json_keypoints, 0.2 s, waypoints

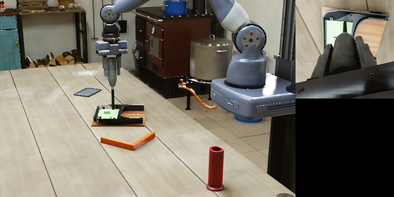R 517 -213 169, 0 0 -100, -100 0 0, 37. Base. Camera 999 1424 604, -34 -89 -30, -93 36 -1
{"arm": {"points": [516.2, -213.1, 289.3, 545.3, -213.2, 169.4, 488.0, -212.9, 169.2]}, "base": [0.0, 0.0, 0.000]}

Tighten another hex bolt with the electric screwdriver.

{"arm": {"points": [516.0, -213.4, 290.7, 540.0, -213.4, 170.8, 492.8, -213.2, 170.6]}, "base": [0.0, 0.1, 0.000]}
